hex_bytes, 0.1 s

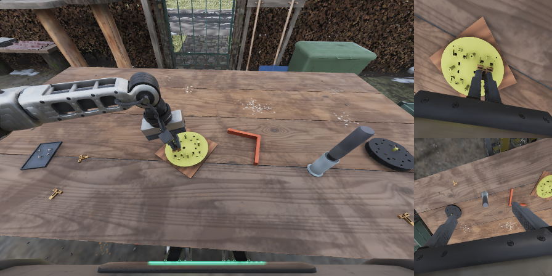R 353 -17 131, 0 100 1, -100 0 9, 110. L -106 372 281, 15 99 3, -97 15 -19, 8. Base. Head 0 50. Camera 436, 0 77 64, 100 0 0

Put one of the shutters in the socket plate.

8008008008008008000008047FC808800800800F19800800800800800
